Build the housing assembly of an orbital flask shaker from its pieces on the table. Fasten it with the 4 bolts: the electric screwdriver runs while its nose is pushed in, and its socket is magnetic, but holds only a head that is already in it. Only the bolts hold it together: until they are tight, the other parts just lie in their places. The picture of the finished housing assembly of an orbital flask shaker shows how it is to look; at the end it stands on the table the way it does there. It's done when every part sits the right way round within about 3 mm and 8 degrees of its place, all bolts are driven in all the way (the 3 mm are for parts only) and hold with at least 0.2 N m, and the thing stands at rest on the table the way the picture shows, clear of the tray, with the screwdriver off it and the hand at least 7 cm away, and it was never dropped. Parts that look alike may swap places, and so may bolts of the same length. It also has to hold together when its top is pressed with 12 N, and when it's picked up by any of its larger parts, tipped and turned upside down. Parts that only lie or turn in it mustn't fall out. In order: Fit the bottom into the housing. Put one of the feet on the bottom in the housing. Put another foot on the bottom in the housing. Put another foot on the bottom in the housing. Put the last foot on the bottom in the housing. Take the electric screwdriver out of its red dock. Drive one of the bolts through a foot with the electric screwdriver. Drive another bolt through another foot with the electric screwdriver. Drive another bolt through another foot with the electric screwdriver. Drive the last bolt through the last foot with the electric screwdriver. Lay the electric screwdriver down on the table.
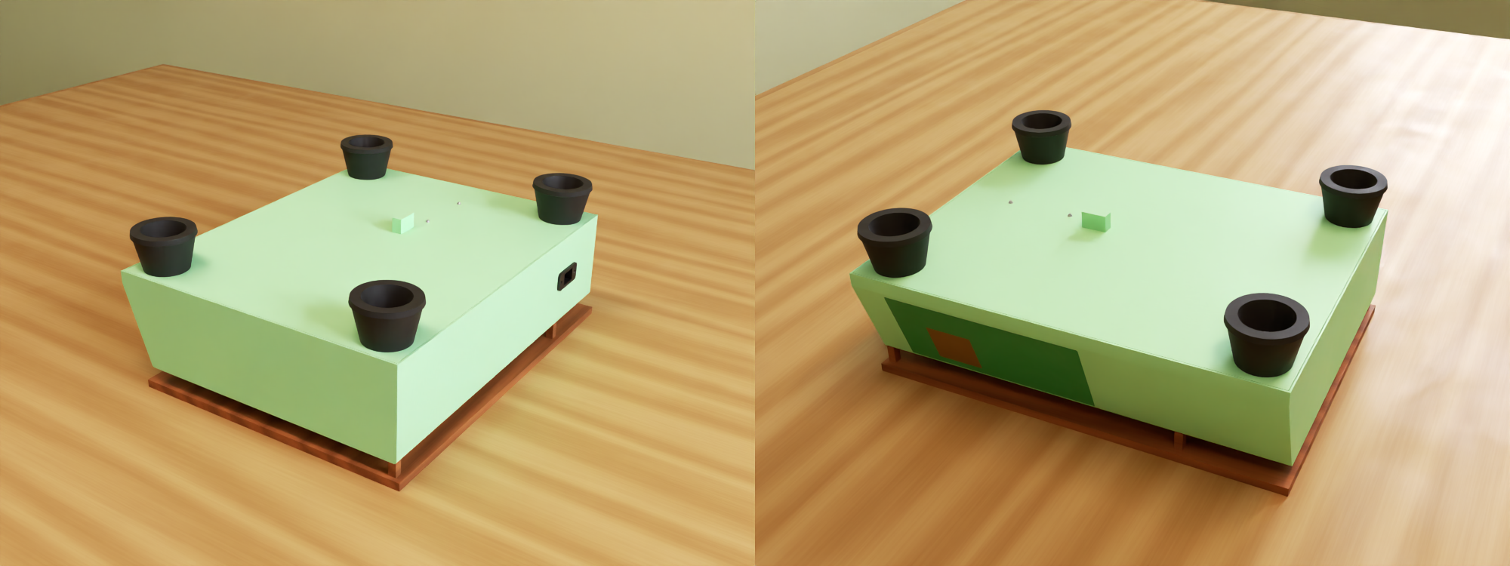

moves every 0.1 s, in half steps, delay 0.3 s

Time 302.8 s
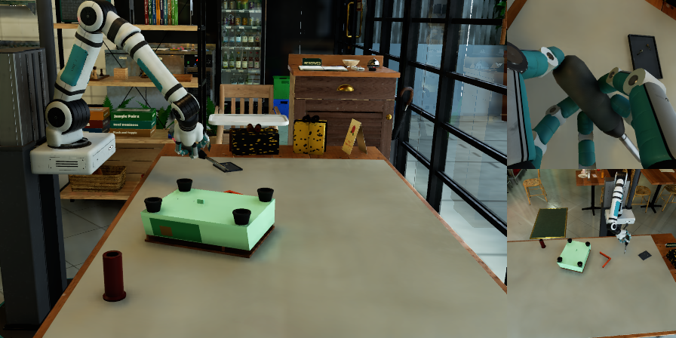C515 R446608718506567574584538460058t500445645i520495646m519520644r478517643l480494645e371496699

R484468405518566503500
R484464405519566500500
R485464407521564499500m464490480
R485466407521560496500
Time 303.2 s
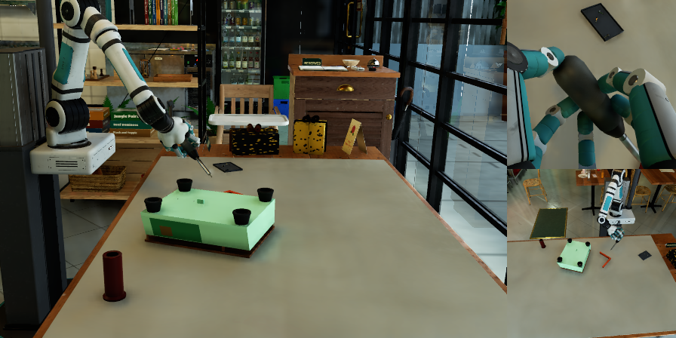C515 R444601698542557571553548430057t500445645i520495646m519520644r478517643l480494645e359494698

R485468407520558494500
R487466406520556494500
R492464406522554493500
R491464404522552490500
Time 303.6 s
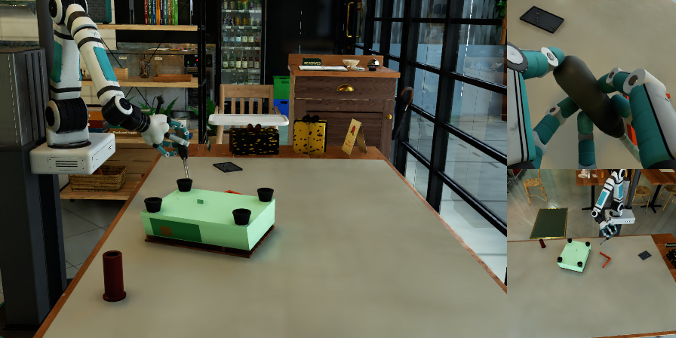C515 R442593677573546551517560422057t500445645i520495645m519520644r478517643l480494645e351492700

R489466402521550489500
R488466403521546489500
R489468405520542487500
R494470406519542485500
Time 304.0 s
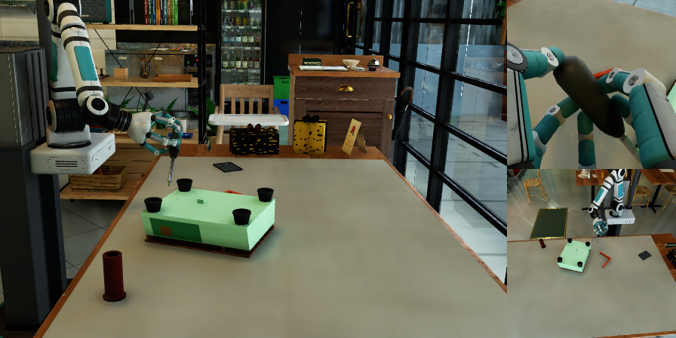C515 R441586654591534524490573432057t500445645i520495645m519520644r478517643l480494645e348492701

R499472406521540484500
R501472405521538484500
R499472403520536483500
R498470404520534480500
